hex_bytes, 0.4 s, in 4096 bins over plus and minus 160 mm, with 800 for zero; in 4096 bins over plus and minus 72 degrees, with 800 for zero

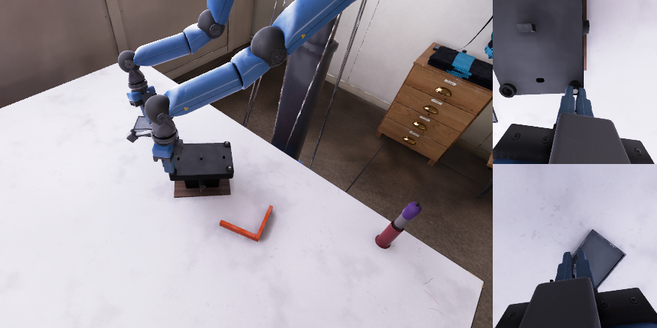R -308 791 905, 25 94 -24, -70 0 -72, 10. L -174 712 595, 0 100 0, -11 0 -99, 7. Base. Camera 835, 7 75 66, 100 -9 0

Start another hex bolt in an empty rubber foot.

800800800800800800E5E8018178007FF7FD63DFFF800800800
